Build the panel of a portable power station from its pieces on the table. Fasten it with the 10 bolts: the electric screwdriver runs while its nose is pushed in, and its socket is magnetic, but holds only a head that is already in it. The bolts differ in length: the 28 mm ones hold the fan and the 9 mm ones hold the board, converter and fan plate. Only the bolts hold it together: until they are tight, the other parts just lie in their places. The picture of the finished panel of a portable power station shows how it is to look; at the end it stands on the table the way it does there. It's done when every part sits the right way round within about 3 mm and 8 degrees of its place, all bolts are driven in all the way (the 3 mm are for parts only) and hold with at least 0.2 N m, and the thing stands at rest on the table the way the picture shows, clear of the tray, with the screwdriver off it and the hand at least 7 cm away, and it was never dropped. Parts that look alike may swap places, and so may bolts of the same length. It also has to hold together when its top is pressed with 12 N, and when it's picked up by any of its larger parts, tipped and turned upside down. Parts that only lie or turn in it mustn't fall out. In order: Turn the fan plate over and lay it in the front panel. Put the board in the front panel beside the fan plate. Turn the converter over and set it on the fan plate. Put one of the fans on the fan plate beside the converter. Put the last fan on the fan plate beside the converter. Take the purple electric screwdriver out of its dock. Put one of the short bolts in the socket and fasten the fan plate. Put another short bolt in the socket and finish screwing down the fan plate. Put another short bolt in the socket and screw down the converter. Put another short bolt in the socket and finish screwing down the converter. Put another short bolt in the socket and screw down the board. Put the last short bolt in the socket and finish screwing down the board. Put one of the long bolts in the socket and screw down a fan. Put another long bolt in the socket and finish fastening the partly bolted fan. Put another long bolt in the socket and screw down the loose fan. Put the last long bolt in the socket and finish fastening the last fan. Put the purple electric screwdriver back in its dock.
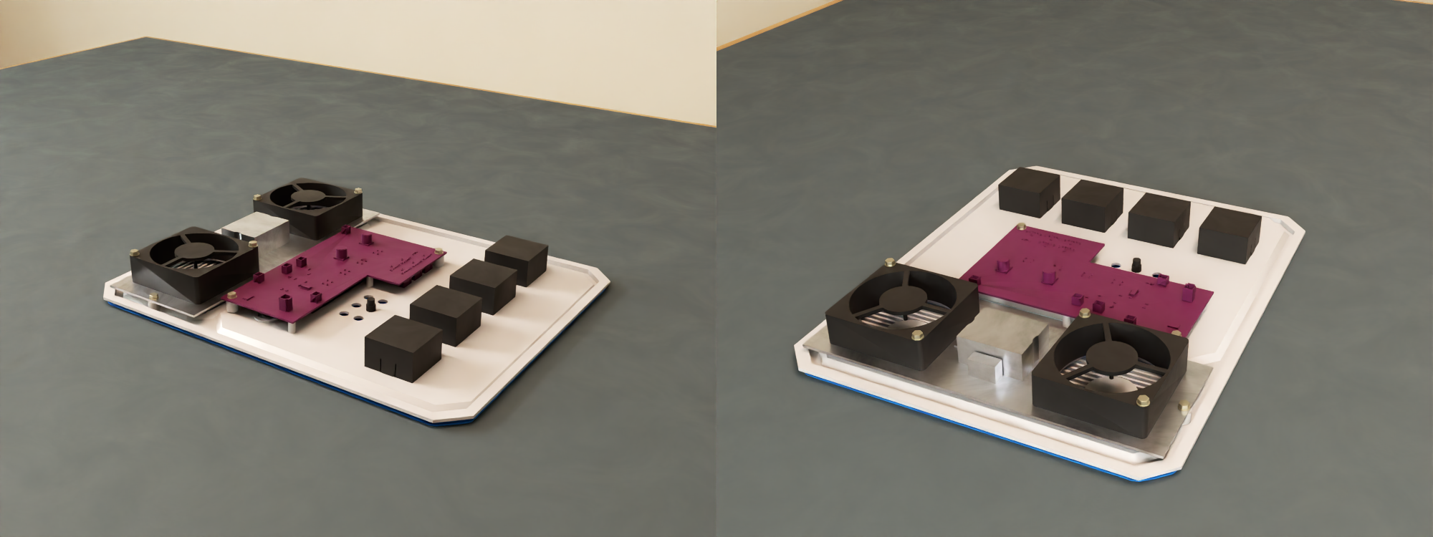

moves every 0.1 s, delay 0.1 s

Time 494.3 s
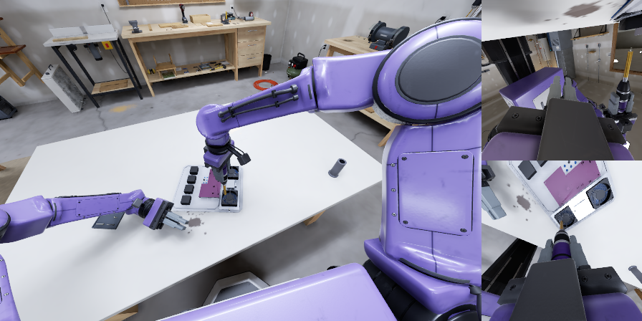C550 R489613331500600500545500589032e556522298 L456639298592505461538464586009e387570267

R507517524501499500500 L477502501518514498500
R503516511 L477502501518514499500
R500512502 L476503501518514499500
L476503501518514499500
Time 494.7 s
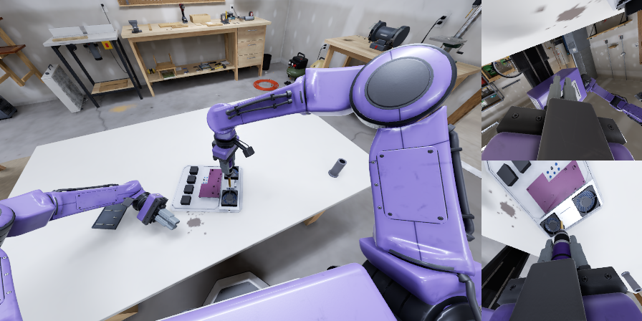C550 R492619342500600500544500590032e555527303 L448639298585513448550446568009e388570268

L476503501518514498500
L477503502518514498500
L477503502518514499500
L477503502518514499500
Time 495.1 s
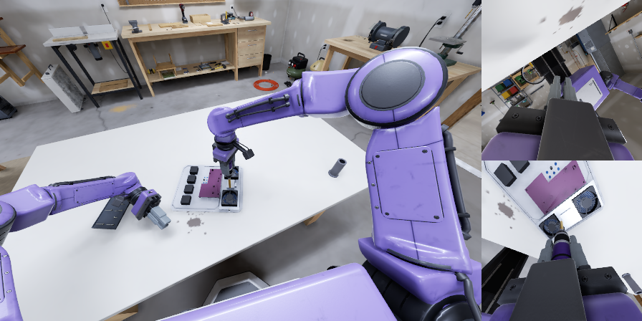C550 R492621342500600501544499590032e555528304 L440640298575524439558432545009e389569269

L476503503519514499500
L475503503518514499500
L475504504518514499500
L476504504518514499500
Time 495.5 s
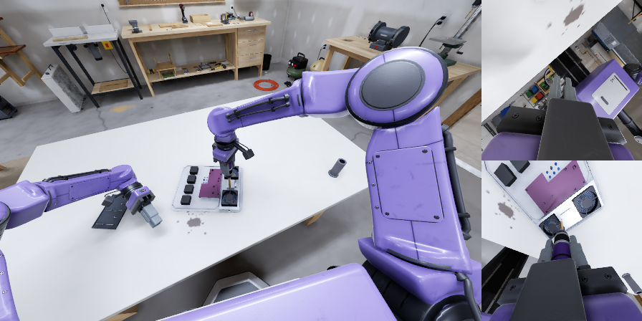C550 R492621342500600501544499590032e555528304 L431641298565538434563424518009e389568268

L476504504518514499500
L476503504519514499500
L476503504518514499500
L477503505518514498500
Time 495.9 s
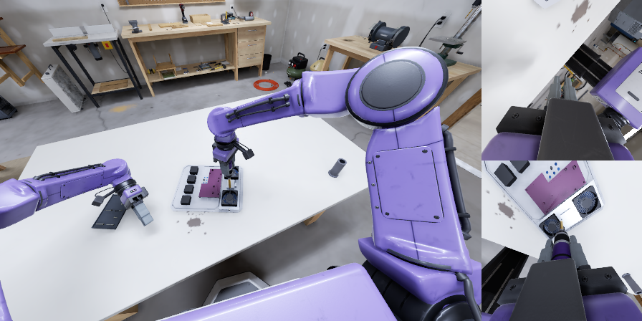C550 R492621342500600501544499590032e555528304 L422643299554552434562423490009e388566266

L476503505518514499500
L476503506519514499500
L476503506519514499500
L477503506518514499500
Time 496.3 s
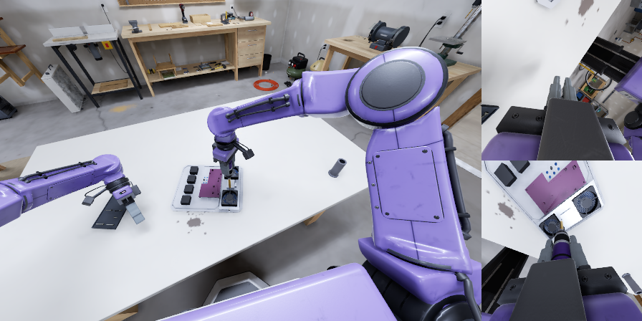C550 R492621342500600501544499590032e555528304 L414644301544566439557427463009e385564262

L476503506518514499500e488502482
L477503506518514499500
L477503506518514498500
L477503506518513498500
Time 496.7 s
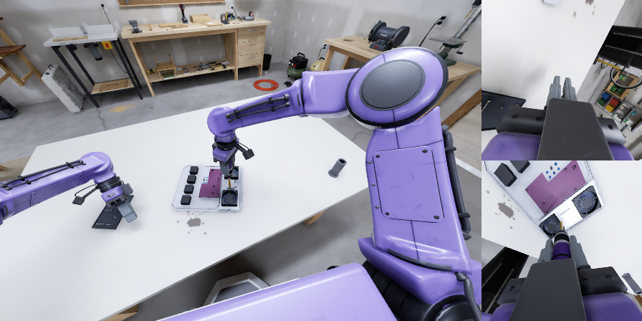C550 R492621342500600501544499590032e555528304 L405645302535578448547437438009e381565256

L477502506518513499500
L477502506518513499500
L477502507519514499500
L477502507519514499500
